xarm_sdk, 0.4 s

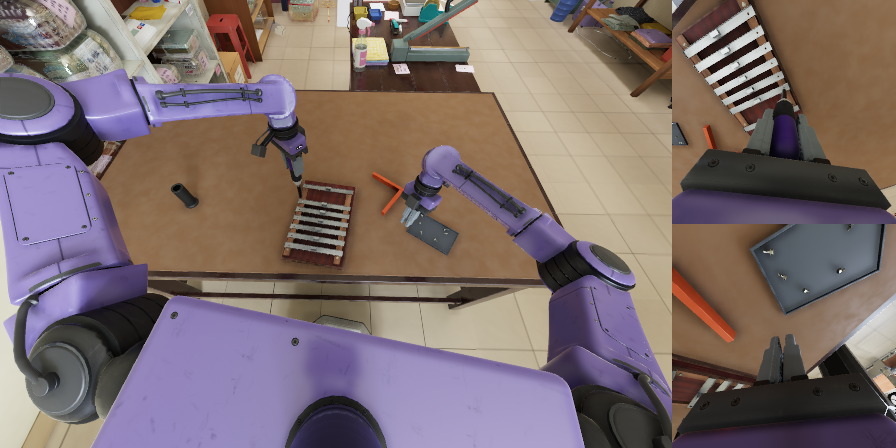R 502 -142 69, -27 11 -96, -64 -77 9, 8. L 539 215 197, 2 -1 -100, 58 81 0, 31. Base. Camera 115 13 691, 47 9 -88, 19 -98 0
right.set_servo_cartesian([501.8, -141.6, 69.1, 174.8, 16.2, -41.2])
right.set_gripper_position(70)
left.set_servo_cartesian([538.6, 214.9, 197.1, 179.7, 1.0, 144.5])
left.set_gripper_position(280)
base.move(0.0, 0.0, 0.0)

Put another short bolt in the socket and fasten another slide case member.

right.set_servo_cartesian([494.5, -189.6, 64.6, 177.8, 18.4, 0.3])
right.set_gripper_position(80)
left.set_servo_cartesian([538.3, 214.7, 198.1, 179.7, 1.0, 144.5])
left.set_gripper_position(189)
